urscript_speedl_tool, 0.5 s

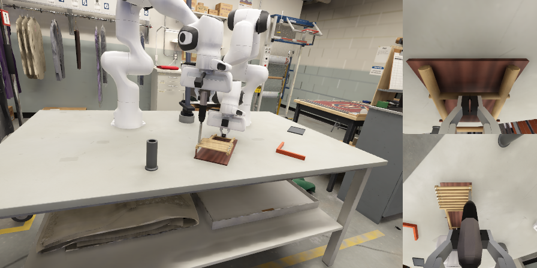R 26 151 848, -1 100 0, -96 -1 29, 27. L 155 369 1058, -7 97 -23, 96 0 -29, 2. Camera 406, 3 33 94, 100 -10 0

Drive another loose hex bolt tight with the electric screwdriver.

speedl(in_tool([-0.001, 0.001, -0.003, 0.00, 0.00, 0.00]), a=5) # right
rq_move(255) # right
speedl(in_tool([0.000, 0.000, 0.000, 0.00, 0.00, 0.00]), a=5) # left
rq_move(236) # left
